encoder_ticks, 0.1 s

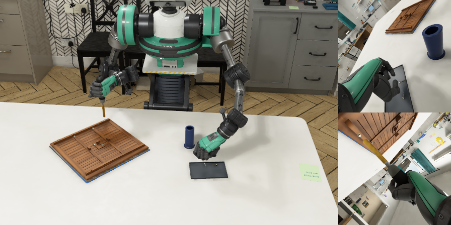R joints -3 24 -23 137 -63 -96 -36, 371 -350 192, -2 -100 -2, 97 -1 -24, 0, tips 37 65 102, 20 38 69, 6 36 70, -9 29 68, -21 28 68. L joints 61 25 -35 48 79 -75 -69, 634 195 40, 1 -5 -100, -33 94 -5, 3, tips 17 -33 107, 18 -60 108, 7 -43 74, -10 -41 66, -22 -39 59. Torso joints 232. Base. Camera 1855 156 1027, -84 -7 -53, -9 100 0
2014,2325,1789,3612,1330,960,1639,0,37,65,102,20,38,69,6,36,70,-9,29,68,-21,28,68,2746,2327,1644,2596,2943,1197,1265,3,17,-33,107,18,-60,108,7,-43,74,-10,-41,66,-22,-39,59,232,0,0,2048

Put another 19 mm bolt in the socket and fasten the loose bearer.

2014,2323,1790,3614,1333,960,1638,0,34,72,98,21,45,53,5,44,52,-11,42,51,-22,41,45,2700,2375,1627,2709,2925,1270,1417,3,17,-33,107,18,-60,108,7,-44,74,-10,-41,66,-21,-39,59,232,0,0,2048
